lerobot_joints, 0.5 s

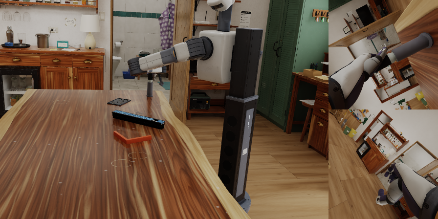R joints 26 74 -13 125 37 -62 41, 561 -381 303, 48 -14 -87, 88 4 47, 26, tips 16 19 106, 17 76 107, 6 44 74, -10 40 66, -21 39 60. L joints 67 24 -91 98 -9 -51 6, 663 -7 156, 92 25 -29, -25 97 4, 0, tips 66 -96 78, 22 -65 98, 5 -58 92, -13 -53 87, -30 -54 80. Torso joints 662. Base. Camera -992 1633 574, 64 -72 -28, -74 -67 5
{"right_j1.pos": 25.5, "right_j2.pos": 74.0, "right_j3.pos": -13.4, "right_j4.pos": 125.3, "right_j5.pos": 37.1, "right_j6.pos": -61.8, "right_j7.pos": 41.0, "right_grip.pos": 27, "right_thumb_x.pos": 16.3, "right_thumb_y.pos": 18.5, "right_thumb_z.pos": 106.4, "right_index_x.pos": 16.7, "right_index_y.pos": 75.8, "right_index_z.pos": 107.5, "right_middle_x.pos": 6.4, "right_middle_y.pos": 43.7, "right_middle_z.pos": 73.8, "right_ring_x.pos": -9.9, "right_ring_y.pos": 40.1, "right_ring_z.pos": 65.8, "right_little_x.pos": -21.2, "right_little_y.pos": 39.0, "right_little_z.pos": 59.8, "left_j1.pos": 67.0, "left_j2.pos": 24.5, "left_j3.pos": -90.8, "left_j4.pos": 97.9, "left_j5.pos": -8.8, "left_j6.pos": -50.9, "left_j7.pos": 5.7, "left_grip.pos": 0, "left_thumb_x.pos": 65.7, "left_thumb_y.pos": -95.8, "left_thumb_z.pos": 78.2, "left_index_x.pos": 22.2, "left_index_y.pos": -64.7, "left_index_z.pos": 98.2, "left_middle_x.pos": 4.8, "left_middle_y.pos": -58.1, "left_middle_z.pos": 92.4, "left_ring_x.pos": -12.6, "left_ring_y.pos": -53.4, "left_ring_z.pos": 86.6, "left_little_x.pos": -29.7, "left_little_y.pos": -54.1, "left_little_z.pos": 80.4, "t1.pos": 662.2, "forward.pos": 0.0, "left.pos": 0.0, "turn_left.pos": 0.0}

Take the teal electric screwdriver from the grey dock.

{"right_j1.pos": 25.5, "right_j2.pos": 74.0, "right_j3.pos": -13.4, "right_j4.pos": 125.3, "right_j5.pos": 37.1, "right_j6.pos": -61.8, "right_j7.pos": 41.1, "right_grip.pos": 28, "right_thumb_x.pos": 16.4, "right_thumb_y.pos": 19.1, "right_thumb_z.pos": 106.4, "right_index_x.pos": 16.7, "right_index_y.pos": 75.8, "right_index_z.pos": 107.4, "right_middle_x.pos": 6.4, "right_middle_y.pos": 43.9, "right_middle_z.pos": 73.2, "right_ring_x.pos": -9.9, "right_ring_y.pos": 41.0, "right_ring_z.pos": 65.8, "right_little_x.pos": -21.0, "right_little_y.pos": 39.0, "right_little_z.pos": 59.8, "left_j1.pos": 68.9, "left_j2.pos": 23.7, "left_j3.pos": -90.6, "left_j4.pos": 97.3, "left_j5.pos": -4.3, "left_j6.pos": -51.2, "left_j7.pos": 3.9, "left_grip.pos": 0, "left_thumb_x.pos": 64.5, "left_thumb_y.pos": -95.2, "left_thumb_z.pos": 80.0, "left_index_x.pos": 22.2, "left_index_y.pos": -61.6, "left_index_z.pos": 96.2, "left_middle_x.pos": 4.8, "left_middle_y.pos": -56.0, "left_middle_z.pos": 89.3, "left_ring_x.pos": -12.0, "left_ring_y.pos": -52.2, "left_ring_z.pos": 84.8, "left_little_x.pos": -29.8, "left_little_y.pos": -52.4, "left_little_z.pos": 79.0, "t1.pos": 662.2, "forward.pos": 0.0, "left.pos": 0.0, "turn_left.pos": 0.0}
